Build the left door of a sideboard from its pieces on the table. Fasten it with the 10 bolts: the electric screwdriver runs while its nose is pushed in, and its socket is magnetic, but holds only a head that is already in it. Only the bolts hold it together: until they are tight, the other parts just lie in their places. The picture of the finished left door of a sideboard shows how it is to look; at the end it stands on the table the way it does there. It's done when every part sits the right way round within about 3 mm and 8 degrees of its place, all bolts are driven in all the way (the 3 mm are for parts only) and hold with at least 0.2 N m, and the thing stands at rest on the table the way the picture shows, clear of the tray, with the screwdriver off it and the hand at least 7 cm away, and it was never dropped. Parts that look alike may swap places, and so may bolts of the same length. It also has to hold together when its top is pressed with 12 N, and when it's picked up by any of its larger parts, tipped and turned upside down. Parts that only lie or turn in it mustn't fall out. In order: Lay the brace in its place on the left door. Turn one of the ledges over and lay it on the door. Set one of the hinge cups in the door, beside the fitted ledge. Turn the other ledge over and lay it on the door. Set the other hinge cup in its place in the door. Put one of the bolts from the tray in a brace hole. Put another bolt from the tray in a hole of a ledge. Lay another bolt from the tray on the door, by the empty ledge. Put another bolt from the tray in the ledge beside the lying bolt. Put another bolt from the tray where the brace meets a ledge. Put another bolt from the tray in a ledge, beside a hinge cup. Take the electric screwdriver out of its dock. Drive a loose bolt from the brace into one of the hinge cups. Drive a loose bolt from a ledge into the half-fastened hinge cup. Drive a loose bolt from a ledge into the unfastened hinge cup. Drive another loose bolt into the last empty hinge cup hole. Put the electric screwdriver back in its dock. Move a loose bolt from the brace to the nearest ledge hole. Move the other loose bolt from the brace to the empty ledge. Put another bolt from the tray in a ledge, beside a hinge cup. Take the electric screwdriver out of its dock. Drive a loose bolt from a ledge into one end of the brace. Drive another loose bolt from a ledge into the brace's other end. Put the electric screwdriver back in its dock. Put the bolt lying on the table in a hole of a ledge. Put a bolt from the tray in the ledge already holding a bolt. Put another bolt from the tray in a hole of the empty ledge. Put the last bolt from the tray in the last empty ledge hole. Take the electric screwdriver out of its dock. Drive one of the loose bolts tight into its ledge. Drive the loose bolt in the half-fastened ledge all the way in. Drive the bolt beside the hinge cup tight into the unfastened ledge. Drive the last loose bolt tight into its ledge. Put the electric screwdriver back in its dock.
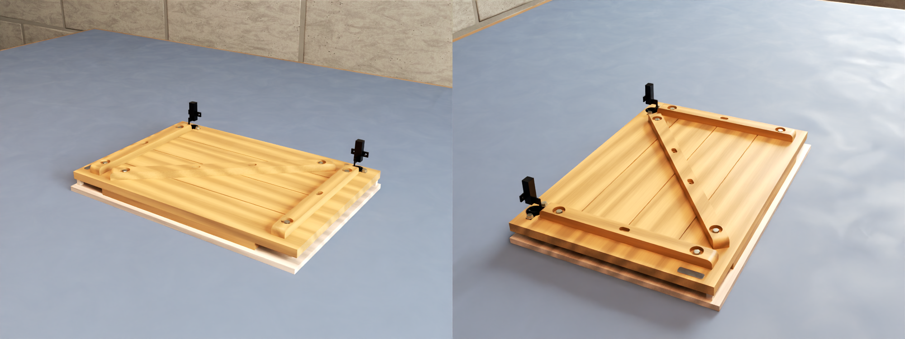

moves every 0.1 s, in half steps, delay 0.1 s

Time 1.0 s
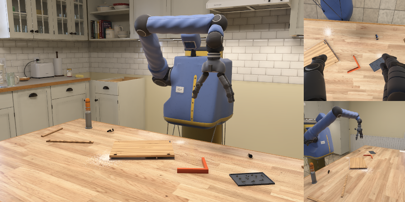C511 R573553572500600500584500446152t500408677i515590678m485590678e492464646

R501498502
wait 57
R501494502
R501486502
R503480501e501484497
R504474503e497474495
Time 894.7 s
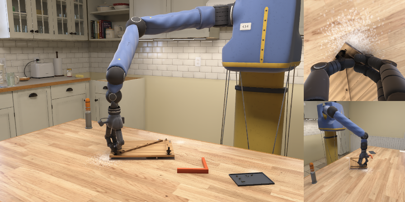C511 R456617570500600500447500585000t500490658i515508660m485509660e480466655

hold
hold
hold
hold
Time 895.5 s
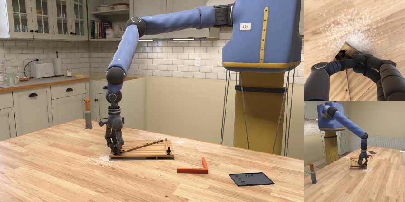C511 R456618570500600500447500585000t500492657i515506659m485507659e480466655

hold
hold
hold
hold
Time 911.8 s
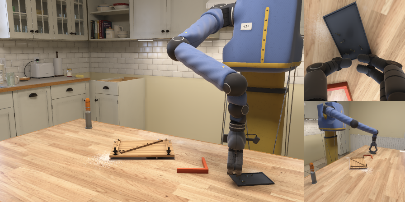C511 R583619507500600500469500405012t500482659i515517660m485517660e535496596

hold
hold
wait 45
R508502498500498500500
R521508497500496500500
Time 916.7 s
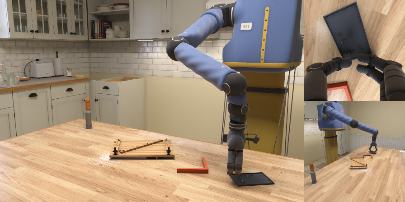C511 R583619507500600500469500405012t500482659i515517660m485517660e535496596

R530512494498496501500
R532514493498494501500
R529516495500494500500
R519514498
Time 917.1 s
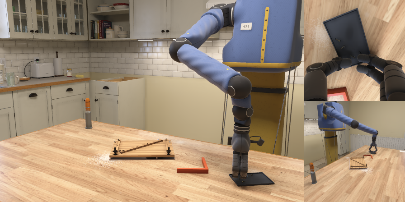C511 R588621506500600500473500404012t500482659i515517660m485517660e539498594

R508510498
hold
hold
hold
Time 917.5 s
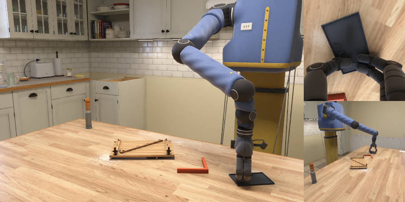C511 R590624505500600500474500404012t500482659i515517660m485517660e541499593

hold
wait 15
R501498502
R501500502
R501502502
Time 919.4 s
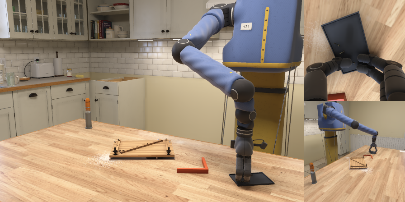C511 R590624505500600500474500404012t500482659i515517660m485517660e541499593

R502502499
R502500499
R503500501
R503502501
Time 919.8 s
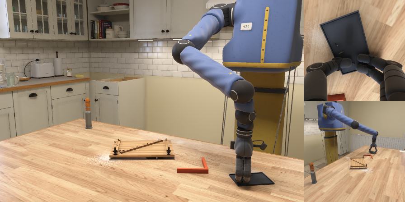C511 R590625505500600500474500404012t500482659i515517660m485517660e542500593

R503498501
hold
hold
hold
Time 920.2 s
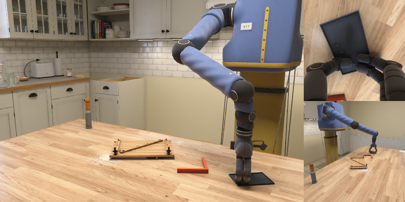C511 R590625505500600500474500404012t500482659i515517660m485517660e542500593

hold
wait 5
Rt500499500
hold
hold
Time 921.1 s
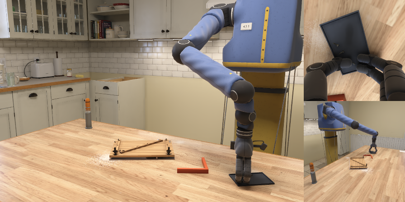C511 R590625505500600500474500404012t500482659i515517660m485517660e542500593

hold
hold
hold
hold
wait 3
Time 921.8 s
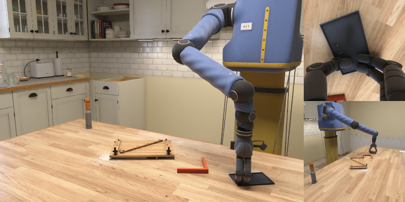C511 R590625505500600500474500404013t500482659i515517660m485517660e542500593

Rt500505500i500495500m500495500
hold
Rt500505500i500495500m500495500
Rt500504500i500495500m500495500
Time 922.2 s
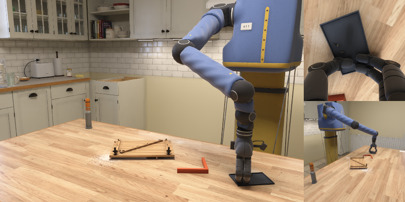C511 R590625505500600500474500404006t500485658i515514660m485513660e542500593

Rt500503500i500495500m500495500
Rt500503500i500495500m500499500
Rt500503500
Rt500499500i500500499m500498499
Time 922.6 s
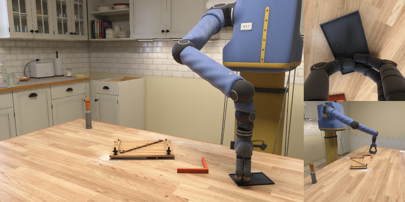C511 R590625505500600500474500404000t500490658i515507660m485510661e542500593

Rt500502499i500498499m500495498
hold
Ri500498499
Rt500502499
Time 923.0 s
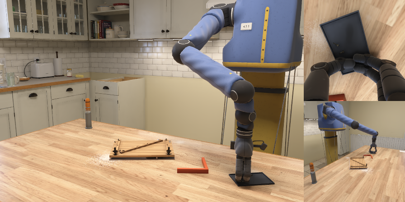C511 R590625505500600500474500404000t500490658i515506659m485509660e542500593

R501498502
hold
R501492502
R503486501t500501500m500497499
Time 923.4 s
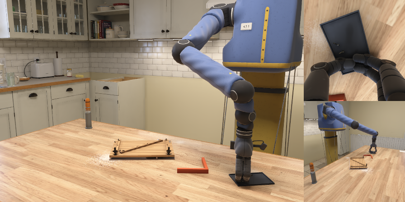C511 R590625505500600500474500404000t500490658i515505659m485509660e541500593

R503482501i500500501
R501484502
Ri500501500m500498499
R503496501t500501499
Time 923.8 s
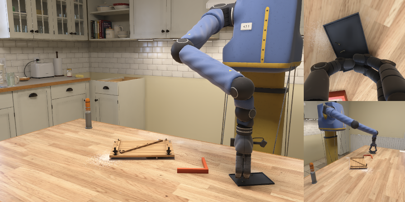C511 R590622505500600500474500404000t500490658i515506660m485508660e540499593

hold
hold
hold
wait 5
R499492503
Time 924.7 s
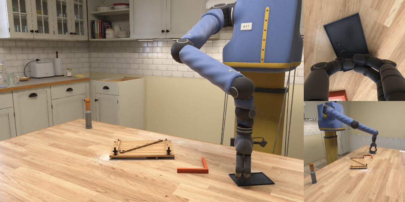C511 R590622505500600500474500404000t500490658i515506659m485508660e540498593

R495478507
R487472511500494500500
R481480516500482500500
R478488519500466500500
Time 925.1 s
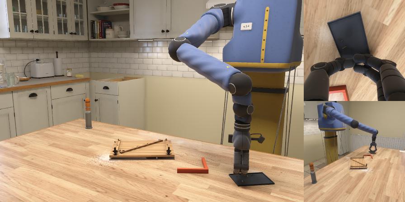C511 R588618507500600500477500403000t500490658i515506659m485508660e537497595

R475490521501448502500
R478490524500438500500e476470505
R476492527500434500500
R468492531500434500500
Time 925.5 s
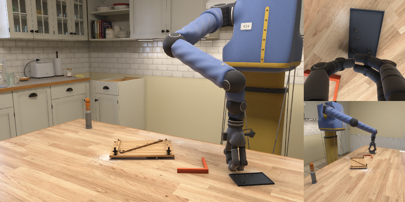C511 R582617512500600500518499402000t500490658i515506659m485508660e531492597

R468494535502434499500
R465492537500434500500e465468515
R466492535500432500500
R464492535502432499500
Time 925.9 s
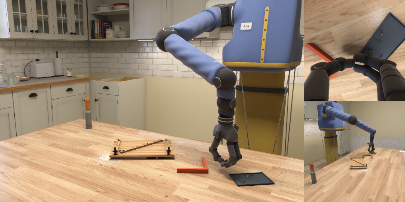C511 R574616519500600499564499423000t500490658i515506659m485508660e522484601

R464494535500434500500
R465494537500434500500e469466518
R464492535502434499500
R463490534502434499500
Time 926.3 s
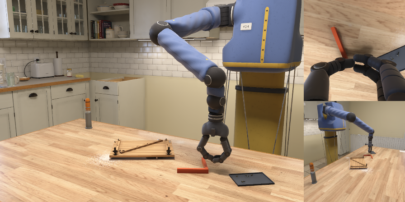C511 R565615527500600499594499465000t500490658i515506659m485508660e514477606

R464492535500432500500
R462494536500432500500e477462516
R461494534500434500500
R462492532500434500500
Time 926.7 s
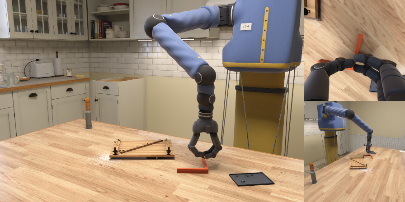C511 R557614534501600500599499516000t500490658i515506659m485508660e508468610

R461492534500432500500
R459490535500434500500
R463492538500434500500e475486530
R465492537500432500500e474494533
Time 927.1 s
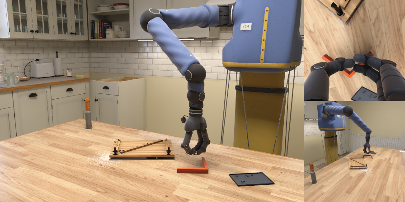C511 R549613541501600500582499558000t500490658i515506659m485508660e502460615

R465494537500432500500e471506541
R465492537500434500500e472502538
R463490538501434502500e474498537
R464490535501434502500e474502542
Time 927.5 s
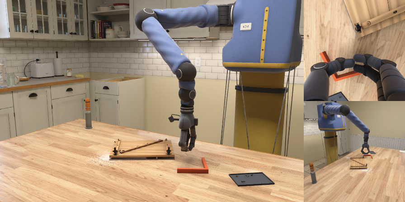C511 R539611550501600500536500593000t500490658i515506659m485508660e496459624

R465492533500432500500
R465494533500432500500e477502540
R465494533500434500500
R466496535500434500500e480502536
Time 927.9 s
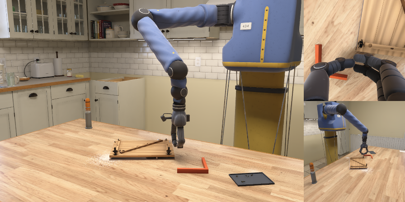C511 R531610558501600500485500599000t500490658i515506659m485508660e490458633

R470496530500434500500e481510538
R476498527500436500500
R477496520501440502500e488500521
R481496516501450502500e488516526
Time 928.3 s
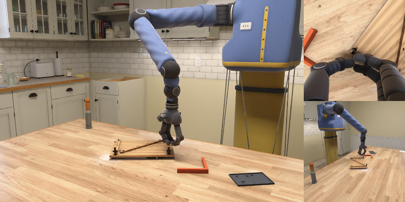C511 R524610564500600500440500580000t500490658i515506659m485508660e486457640

R484500517500466500500
R482500513500482500500
R482510518500492500500
R486514513
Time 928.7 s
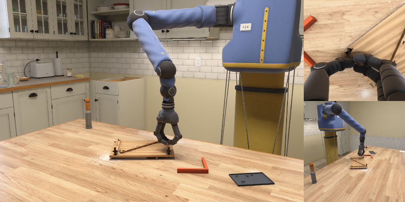C511 R520611567500600501423500564000t500490658i515506659m485508660e484458645

R493520508
R501518502
R503508501
hold
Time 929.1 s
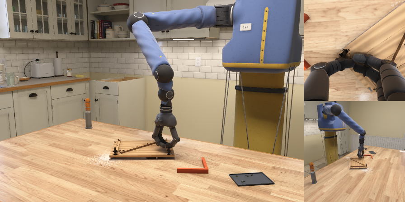C511 R518615569501600501423500564000t500490658i515506659m485508660e483461646

hold
hold
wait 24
R506502499
R509506500
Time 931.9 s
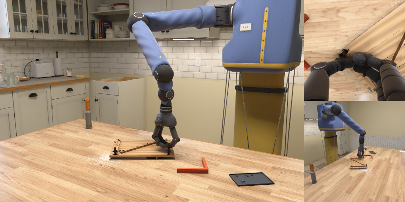C511 R518615569500600500423500564000t500490658i515506659m485508660e483461647

hold
hold
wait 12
R503498501
R504500503
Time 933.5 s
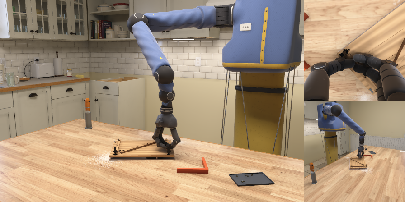C511 R519616569500600500423500564000t500490658i515506659m485508660e484462646

R502502504
hold
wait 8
Rm500499500
hold
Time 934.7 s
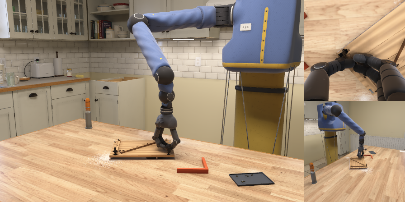C511 R519617569500600500423500564000t500490658i515506659m485508660e484462646

R504496498
hold
hold
R503496501
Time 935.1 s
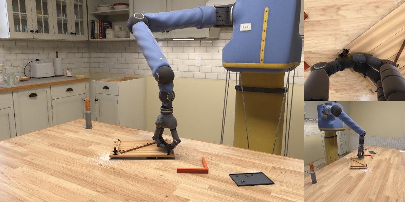C511 R519617569500600500423500564000t500490658i515506659m485508661e484462646

hold
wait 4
Rt500501500m500499500
Rt500498500i500502500m500502500
Rt500497500i500503500m500503500
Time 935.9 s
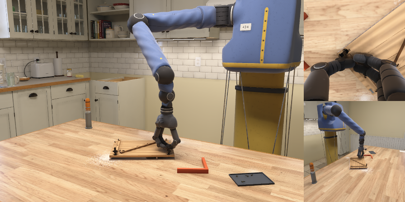C511 R519617569500600500423500564000t500490658i515506659m485508661e484462646

Rt500495500i500505500m500505500
Rt500494500i500508500m500508499
Ri500507501m500506499
hold
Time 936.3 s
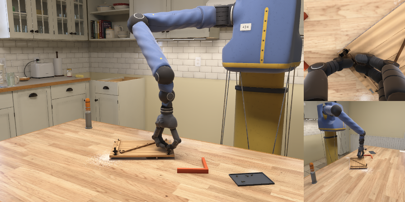C511 R519617569500600500423500564007t500484658i515513659m485514660e484462646

hold
hold
hold
Rt500499501
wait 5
R503492501
R501480502
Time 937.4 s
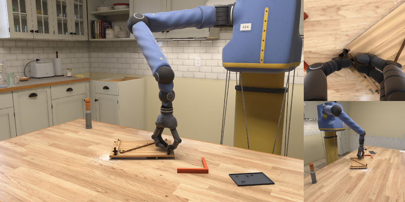C511 R519617569500600500423500564012t500482659i515516660m485517660e484462646

R505470506
R514468515
R522470523
R525478524
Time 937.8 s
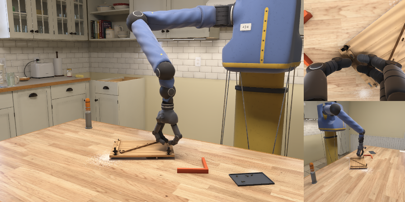C511 R520611571500600500423500564012t500482659i515516660m485517660e482459648

R521488521
R512494512
hold
R503498501
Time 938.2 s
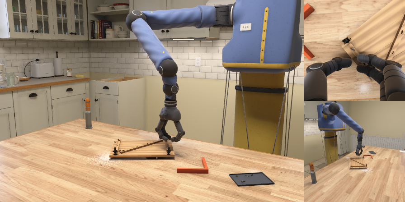C511 R524609575500600500423500564012t500482659i515516660m485517660e481458651

hold
hold
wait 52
B500499500
B499497501
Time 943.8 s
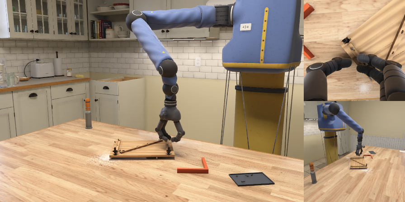C511 R524609575500600500423500564012t500482659i515516660m485517660e481458651

B498493503
B498489504
B497486505
B496483506
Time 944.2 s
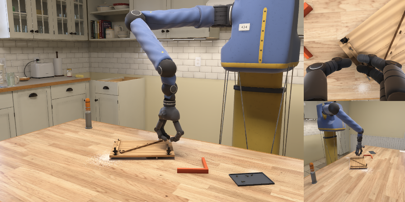C511 R522609576500600500422500563012t500482659i515516660m485517660e479458652

B496479508
B495476509
B494473510
B494470511
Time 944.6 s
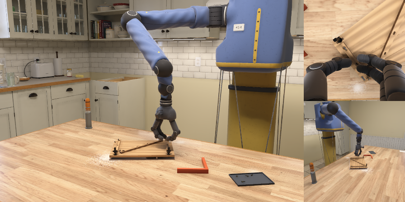C511 R518609579500600500421500561012t500482659i515516660m485517660e474458654

B493467512
B492465513
B492462514
B492459515
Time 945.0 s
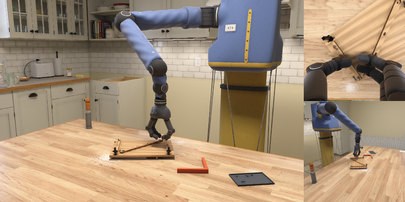C511 R512609583500600500419500559012t500482659i515516660m485517660e465458656

B491458516
B491455517
B491454517
B490452518
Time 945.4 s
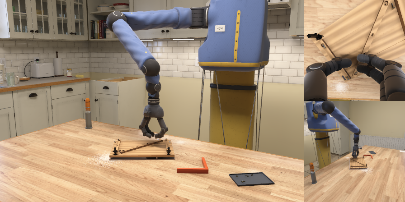C511 R502609590500600500416500554012t500482659i515516660m485517660e452458659

B490451518
B490450518
B489449519
B489448519
